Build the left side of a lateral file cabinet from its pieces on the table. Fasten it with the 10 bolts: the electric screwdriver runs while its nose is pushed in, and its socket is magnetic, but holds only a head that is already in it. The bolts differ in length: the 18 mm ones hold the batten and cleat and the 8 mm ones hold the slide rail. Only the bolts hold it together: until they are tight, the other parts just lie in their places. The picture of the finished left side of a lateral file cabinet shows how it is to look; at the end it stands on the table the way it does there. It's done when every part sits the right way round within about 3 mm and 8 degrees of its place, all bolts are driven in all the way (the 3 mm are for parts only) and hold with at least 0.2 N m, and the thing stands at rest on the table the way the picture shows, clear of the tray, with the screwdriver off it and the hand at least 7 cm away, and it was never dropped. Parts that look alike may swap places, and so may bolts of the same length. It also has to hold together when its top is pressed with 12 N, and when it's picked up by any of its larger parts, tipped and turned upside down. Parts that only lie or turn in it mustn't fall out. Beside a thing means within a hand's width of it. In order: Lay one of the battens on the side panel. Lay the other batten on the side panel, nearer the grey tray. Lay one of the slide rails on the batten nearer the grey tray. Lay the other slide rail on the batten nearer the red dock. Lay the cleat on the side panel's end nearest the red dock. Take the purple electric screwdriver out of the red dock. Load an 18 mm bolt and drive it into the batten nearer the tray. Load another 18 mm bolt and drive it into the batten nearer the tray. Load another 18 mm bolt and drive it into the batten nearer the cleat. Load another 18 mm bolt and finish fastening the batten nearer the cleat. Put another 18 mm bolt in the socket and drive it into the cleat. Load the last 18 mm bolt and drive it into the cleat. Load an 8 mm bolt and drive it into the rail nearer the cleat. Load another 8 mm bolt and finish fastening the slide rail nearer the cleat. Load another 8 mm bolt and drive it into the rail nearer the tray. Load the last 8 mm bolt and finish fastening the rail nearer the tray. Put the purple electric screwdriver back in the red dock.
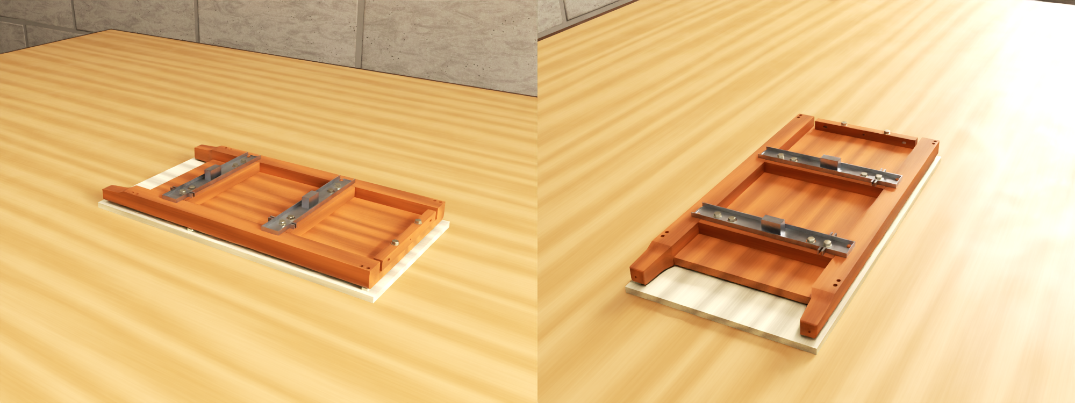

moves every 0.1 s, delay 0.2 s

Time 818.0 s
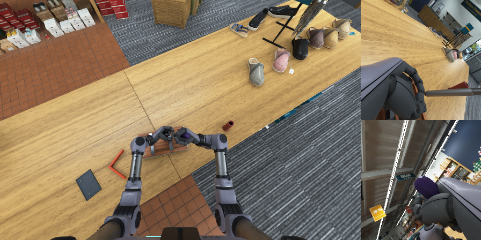C569 R490651279417481448462452579000t535564603i521539566m505538566r489534562l474531559e546655207 L489699300595528484492474404000t515459608i521449609m505456567r488459559l473461554e446655206 E500569

Ri499506493m502509492r501508492l500510488 L500501501498506501500
Ri499506493m502509491r501508492l500510488 L500500501498505502500
Ri499506493m502509491r501508492l500510488 L501498500498505502500
Ri499506493m502509491r501508492l500510488 L501499501498506502500
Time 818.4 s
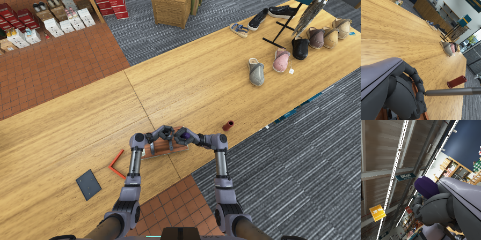C568 R490651279417481448462452579000t535564603i521539566m505538566r489534562l474531559e546655207 L489699300592529475484471406000t515459608i521449609m505456567r488459559l473461554e445655210 E500569

Ri499506493m502509491r501508492l500510488 L500501502498506502500
Ri499506493m502509491r501508492l500510488 L500500501498506502500
Ri499506493m502509492r501508492l500510488 L500498500498506502500
Ri499506493m502509492r501508492l500510488 L500499500498506501500
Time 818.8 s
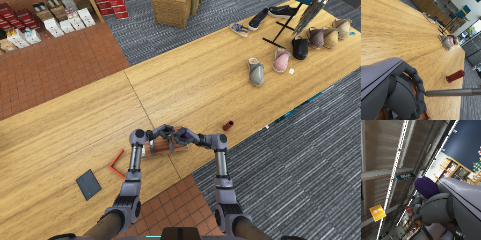C569 R492649278417481448462452579000t535564603i521539566m505538566r489534562l474531559e547653207 L491697300589531466477467408000t515459608i521449609m505456567r488459559l473461554e447653215 E500569

Ri499506493m502509492r501508492l500510488 L500501501498506501500
Ri499506493m502509491r501508492l500510488 L501500502499506502500
Ri499506493m502509491r501508492l500510488 L501498501499506502500
Ri499506493m502509491r501508492l500510488 L501499501498506502500
